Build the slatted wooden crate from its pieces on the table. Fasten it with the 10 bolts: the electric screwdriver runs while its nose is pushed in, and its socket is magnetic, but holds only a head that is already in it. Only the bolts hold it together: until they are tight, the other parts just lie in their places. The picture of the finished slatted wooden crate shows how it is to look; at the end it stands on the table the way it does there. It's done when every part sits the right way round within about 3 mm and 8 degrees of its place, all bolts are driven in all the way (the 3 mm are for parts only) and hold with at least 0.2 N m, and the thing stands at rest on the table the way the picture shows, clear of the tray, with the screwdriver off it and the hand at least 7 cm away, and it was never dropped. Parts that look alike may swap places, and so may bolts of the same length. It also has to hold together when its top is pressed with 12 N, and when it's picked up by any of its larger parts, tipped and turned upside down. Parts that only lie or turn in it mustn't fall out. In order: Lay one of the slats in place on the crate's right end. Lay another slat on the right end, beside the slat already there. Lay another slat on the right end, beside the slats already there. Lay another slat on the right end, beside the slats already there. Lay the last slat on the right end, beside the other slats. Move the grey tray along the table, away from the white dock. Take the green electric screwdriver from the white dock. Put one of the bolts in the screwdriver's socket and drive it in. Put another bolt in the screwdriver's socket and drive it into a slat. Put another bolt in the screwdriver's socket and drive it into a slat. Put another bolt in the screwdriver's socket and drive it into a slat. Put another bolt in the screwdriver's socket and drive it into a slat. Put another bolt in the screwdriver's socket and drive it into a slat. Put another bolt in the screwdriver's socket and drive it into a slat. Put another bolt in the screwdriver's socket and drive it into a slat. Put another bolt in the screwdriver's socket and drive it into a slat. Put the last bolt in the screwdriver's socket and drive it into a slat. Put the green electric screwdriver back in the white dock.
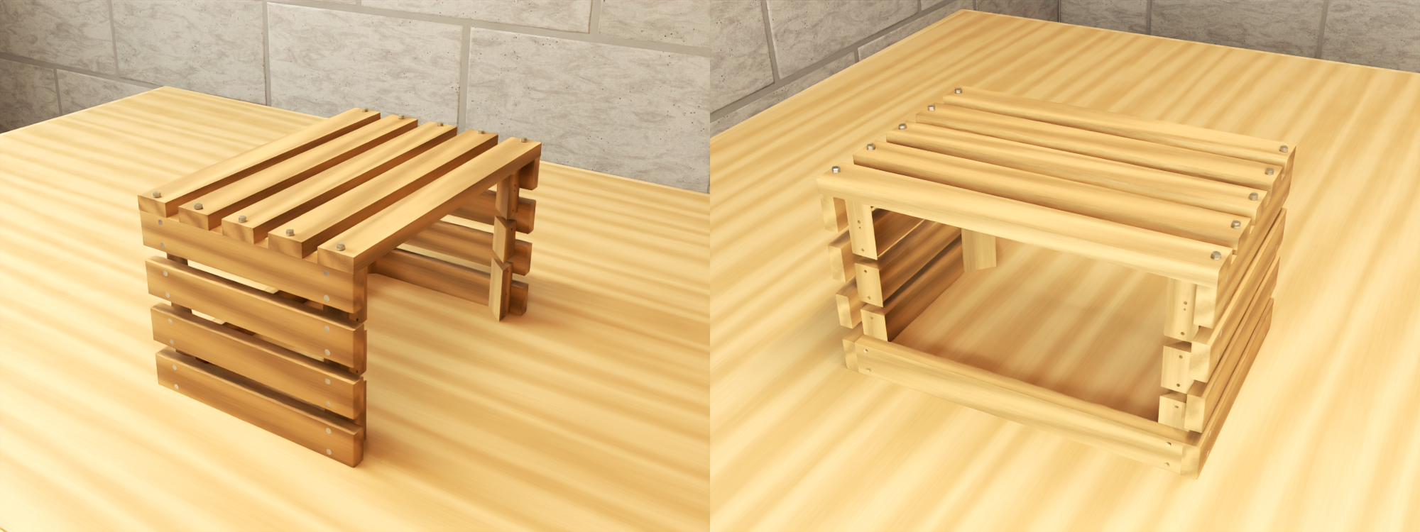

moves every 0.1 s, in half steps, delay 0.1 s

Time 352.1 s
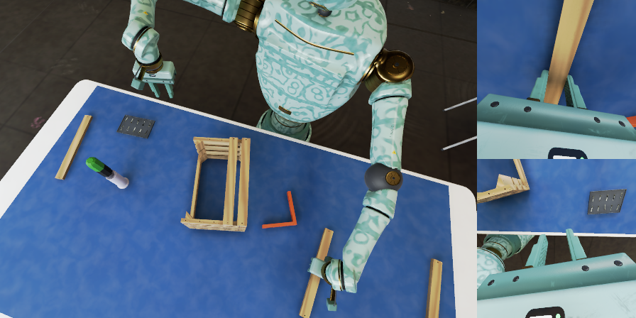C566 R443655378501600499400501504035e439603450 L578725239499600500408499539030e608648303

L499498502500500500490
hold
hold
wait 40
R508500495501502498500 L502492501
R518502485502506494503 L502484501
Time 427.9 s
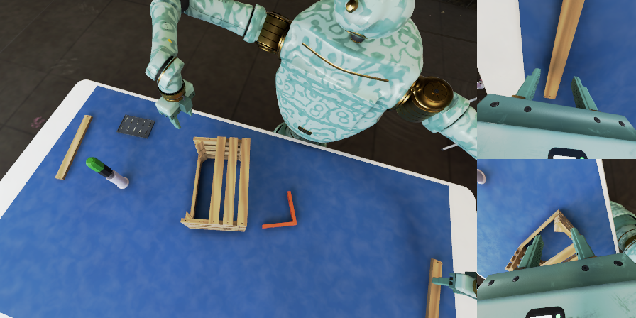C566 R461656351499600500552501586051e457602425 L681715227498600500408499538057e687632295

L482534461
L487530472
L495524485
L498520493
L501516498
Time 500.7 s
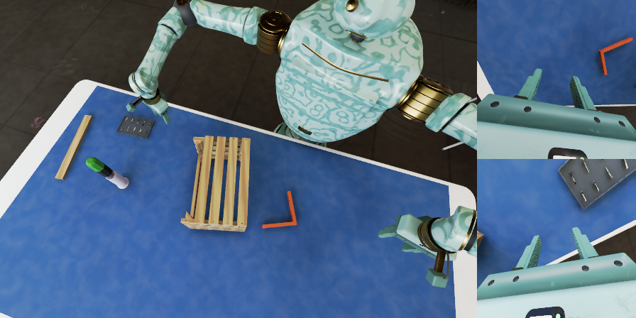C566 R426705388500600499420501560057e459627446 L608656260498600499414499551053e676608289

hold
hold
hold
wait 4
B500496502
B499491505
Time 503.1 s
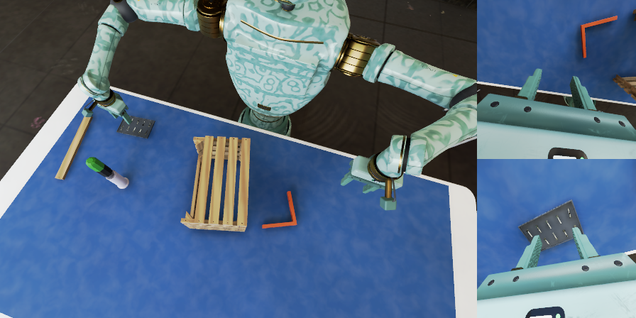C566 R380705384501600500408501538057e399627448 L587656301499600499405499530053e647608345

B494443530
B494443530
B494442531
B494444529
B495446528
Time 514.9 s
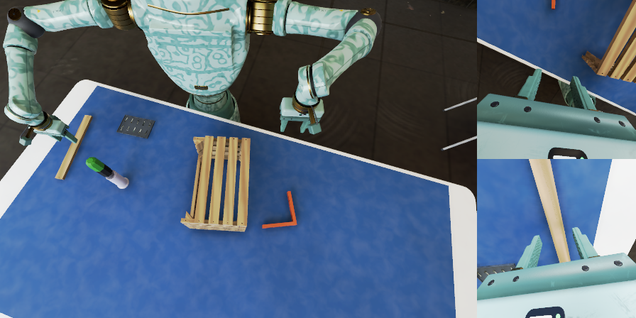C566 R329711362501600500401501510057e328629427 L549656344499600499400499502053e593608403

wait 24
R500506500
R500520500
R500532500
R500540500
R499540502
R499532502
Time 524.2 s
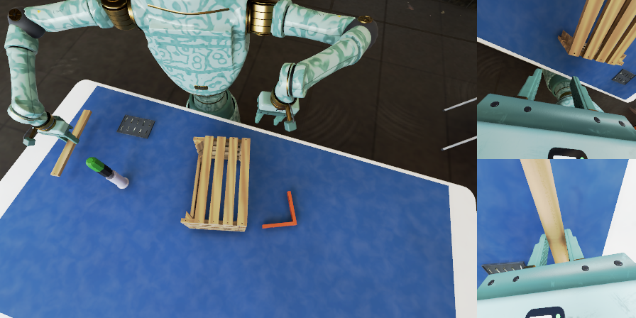C566 R337708360510600498401510514030e328628428 L523658354476596512403476496053e590611395

R576424490496508475500 L400500540515494529500e486514475
R576426492496508475500 L400500540515496529500
R576424490495508474500 L400500540514494531500
R573426489495508474500 L401502538514494531500
R573424487497508473500 L399500537512494530500e478526468
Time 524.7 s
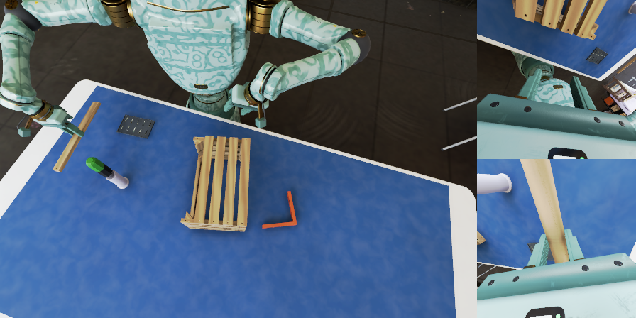C566 R357688357531595492407532520030e327624431 L496658365452585522412454487053e585616387

R575422487495506473500 L399500537512494530500
R574422489495506474500 L401498538512494530500
R577420488493508474500 L405496537512496530500
R579426489493508474500 L417498533510496525500
R582432486493508474500 L435498525508496520500
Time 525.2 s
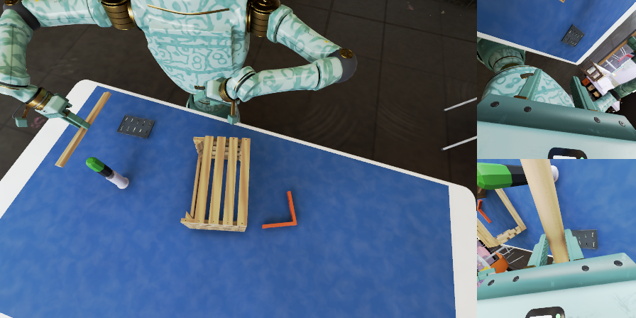C566 R377667354550585484418553523030e327624430 L470659374432567529427436477053e576625378

R587440483492508471500 L460498515505496515500
R594450484488510468500e502492490 L479498509503498510500
R598460483487512467500
R600466484487510467500
R600472484487510467500
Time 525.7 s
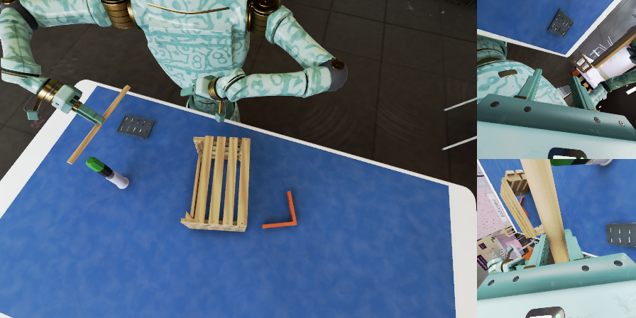C566 R401654349569567471438574524030e328623426 L462658378426560530433430473053e574627376

R596472482486510469500
R584474486487510472500e506498472
R567478491489508477500 Le499496497
R546484491491506484500
R527490495495504490500
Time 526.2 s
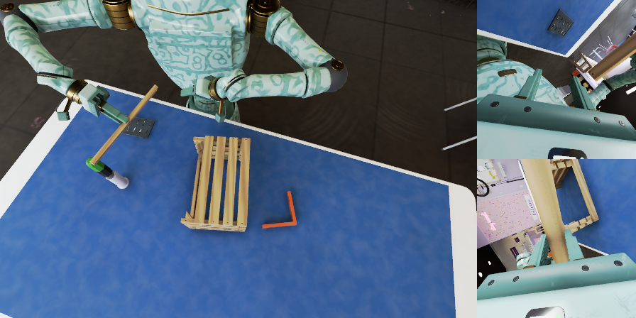C566 R423647345580545460459589519030e330623419 L462658377426560530433430473053e574627376

R511496500498502495500 L499500502
hold
R500500500
hold
hold
hold
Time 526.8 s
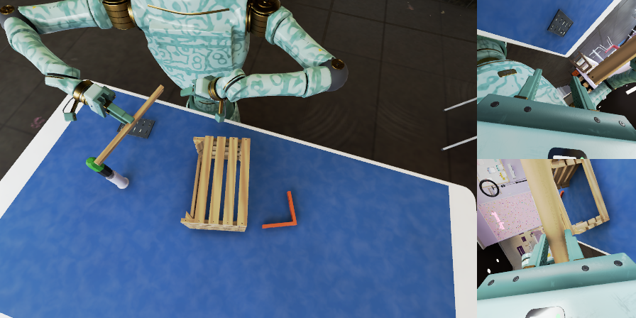C566 R425647344580542458462591519030e330623419 L462658377426560530433430473053e574627376

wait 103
R503500499501504503500 L510500497499500497500
R504502495501508503500 L524500492496502492500
R507504492502514505500 L547500483494502487500
R511506489505522508500 L569500476492504482500
R514508486507528511500 L586500470489504477500
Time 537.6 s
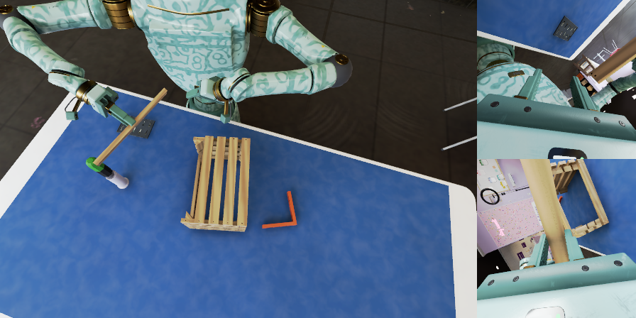C566 R426648343575545452461589523030e330622417 L469658375430566528429434476053e576625378

R516508485508532512500 L597500463489504472500
R515508482509534510500 L604500462488506470500
R513508481509536510500 L606500463486506469500
R513508481509536510500 L606498463486506469500
R514508484512536509500 L604498462486506469500e519468530
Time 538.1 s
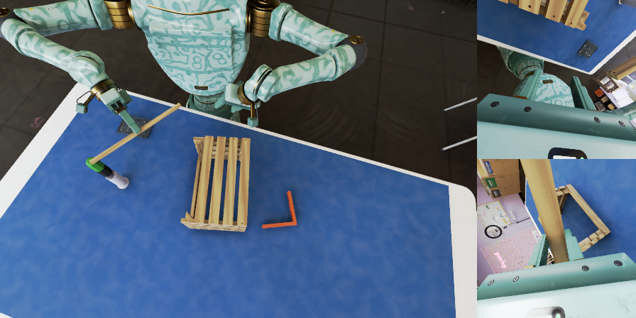C566 R430651337550557435463582544030e337616404 L498658364452585522412454487053e587616390

R514508484512536509500 L604498462486504469500
R514510486512536509500 L606496463486504469500
R514510486512534507500 L608498461486506469500
R514510486513534505500 L607498459486506469500
R514508486513534505500 L605496460483506470500
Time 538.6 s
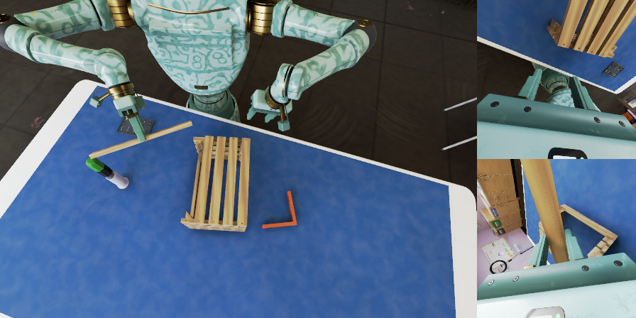C566 R434653332524567430476574563030e349609389 L526658353477597511403477496053e591611397

R515508488513536505500 L602496461483504470500
R517508489514534503500 L592496466486504474500
R517512489516534502500 L577496471489504477500
R514512490516534502500 L552496481491502484500
R514510490515534501500 L529498490493502489500
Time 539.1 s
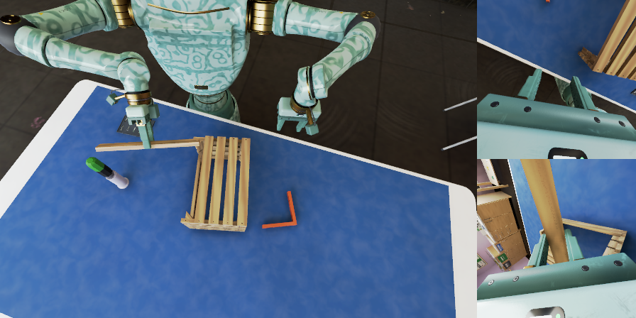C566 R438656328503576435494565576030e363603379 L547657345496600501400496501053e593609402

R516508491513534500500 L514498497
R518510492513534499500 L505498498
R516510491514534497500
R516510491514534497500
R518510492512534496500
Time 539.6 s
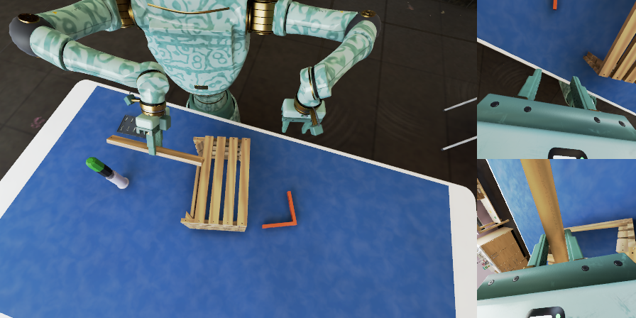C566 R442660325483585450523553581030e382597372 L550657344499600499400499502053e594609402

R518510492513534494500
R520508492513534494500
R520508492513534494500
R521508491512532492500
R521510491510532491500
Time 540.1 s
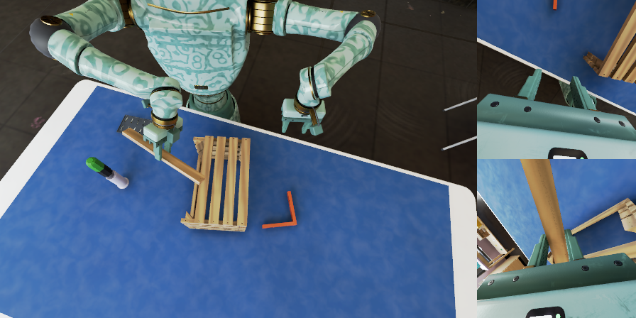C566 R447663322475591467552541575030e395597369 L550657344499600499400499502053e594609402

R519510490510532491500
R520510492511534489500
R522510493509534488500
R522510491509534488500
R521508491509534488500
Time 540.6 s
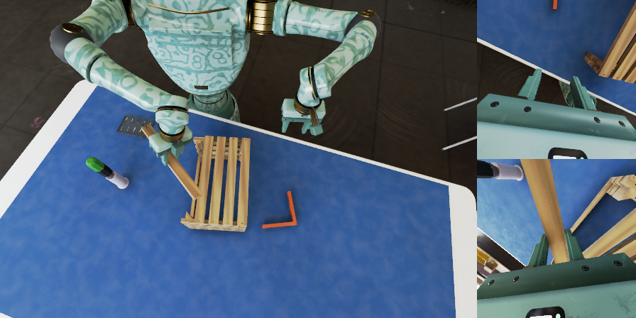C566 R452666319476596484577529557030e405600368 L550657344499600499400499502053e594609402

R522508491507534488500
R522508491505532487500
R523508489505532487500
R523508489505534487500
R524510488505534487500
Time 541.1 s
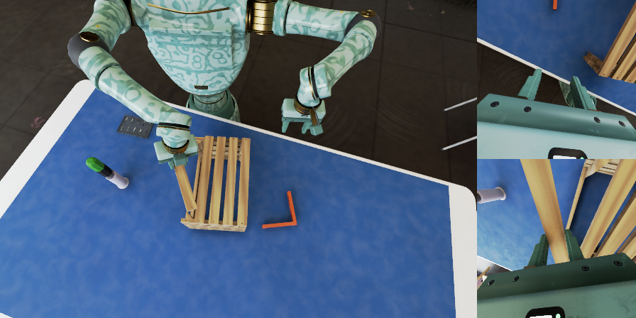C566 R458669316484599497594516531030e412605367 L550657344499600499400499502053e594609402

R524508488503534486500
R526508488501534485500
R523512489500530487500e508524496
R518518492500526487500 Le499492502
R514522492499518491500
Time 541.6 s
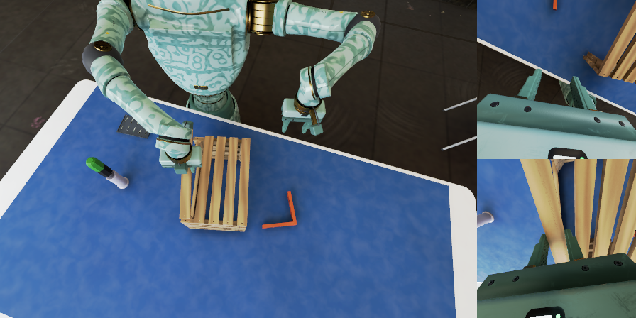C566 R463672314495600502600505505030e416609366 L550657344499600499400499502053e594609402

R508522496498512495500
R504528501499506497500
R501520498
R500510500
R499500502500500500500
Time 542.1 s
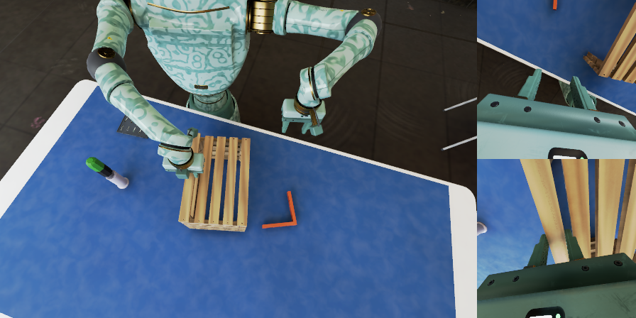C566 R465678312499600501600501497030e417613366 L550657343499600499400499502053e594608403

hold
hold
hold
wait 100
R499502502
R501506503498500499500
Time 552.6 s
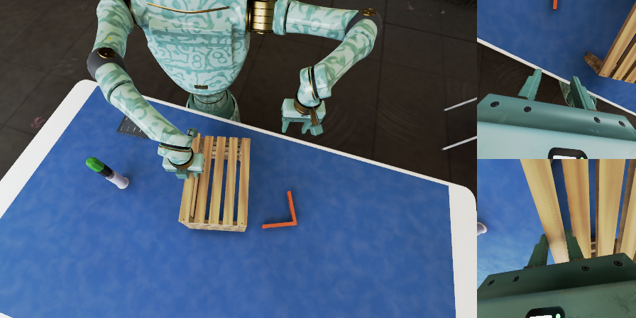C566 R465678313499600501600501497030e417613366 L550657344499600499400499502053e594608403

R502512501
R502514501
R501514503
R499512502
hold
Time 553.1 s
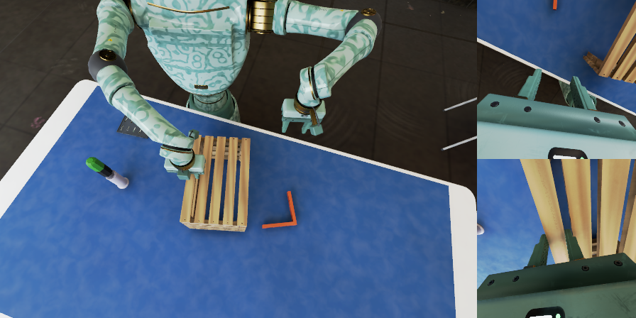C566 R465682313499600500600501497030e417615365 L550657344499600499400499502053e594608403

R500502500
R500502500
hold
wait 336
R500502500500500500514
R500502500500500500505
